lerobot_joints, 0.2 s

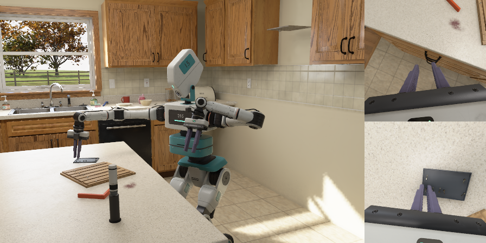R joints 88 58 -83 56 80 -89 -38, 552 -551 38, 8 -11 -99, -58 80 -14, 11. L joints 106 69 -79 131 -91 94 62, 419 268 171, 42 0 -91, 0 -100 0, 40. Torso joints 216. Base. Camera 1758 1255 594, -78 -60 -16, -61 79 -1
{"right_j1.pos": 87.8, "right_j2.pos": 57.7, "right_j3.pos": -82.9, "right_j4.pos": 56.3, "right_j5.pos": 79.7, "right_j6.pos": -88.7, "right_j7.pos": -38.1, "right_grip.pos": 9, "left_j1.pos": 105.5, "left_j2.pos": 68.8, "left_j3.pos": -78.8, "left_j4.pos": 131.1, "left_j5.pos": -91.2, "left_j6.pos": 94.0, "left_j7.pos": 61.7, "left_grip.pos": 31, "t1.pos": 216.5, "forward.pos": 0.0, "left.pos": 0.0, "turn_left.pos": 0.0}

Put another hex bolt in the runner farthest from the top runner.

{"right_j1.pos": 87.0, "right_j2.pos": 57.7, "right_j3.pos": -82.9, "right_j4.pos": 56.3, "right_j5.pos": 79.7, "right_j6.pos": -87.9, "right_j7.pos": -38.1, "right_grip.pos": 9, "left_j1.pos": 105.6, "left_j2.pos": 68.8, "left_j3.pos": -78.8, "left_j4.pos": 131.1, "left_j5.pos": -91.2, "left_j6.pos": 94.0, "left_j7.pos": 61.7, "left_grip.pos": 31, "t1.pos": 216.5, "forward.pos": 0.0, "left.pos": 0.0, "turn_left.pos": 0.0}
